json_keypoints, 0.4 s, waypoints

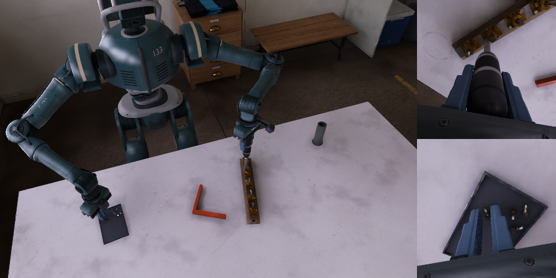R 433 -289 31, 0 0 -100, -74 68 0, 12. L 405 307 188, -3 -2 -100, 50 -87 0, 33. Base. Camera 1198 -37 1123, -67 17 -72, 29 96 -5
{"right": {"points": [432.0, -288.9, 151.2, 444.5, -299.9, 31.2, 420.5, -278.0, 31.1]}, "left": {"points": [408.9, 309.0, 307.8, 418.5, 283.8, 187.9, 392.0, 329.7, 187.9]}, "base": [0.0, 0.0, 0.000]}

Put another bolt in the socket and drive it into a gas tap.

{"right": {"points": [430.8, -291.2, 138.6, 444.6, -300.4, 18.6, 418.2, -281.6, 18.5]}, "left": {"points": [408.8, 309.4, 304.2, 410.2, 298.2, 184.3, 400.2, 315.5, 184.3]}, "base": [0.0, 0.3, 0.000]}
